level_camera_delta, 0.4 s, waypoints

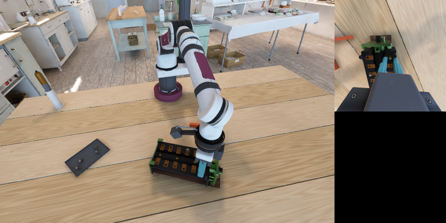R 87 450 232, 0 100 0, -38 0 -93, 17. Camera 539, -3 66 75, 100 4 0

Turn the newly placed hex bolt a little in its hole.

R500500500500493500491
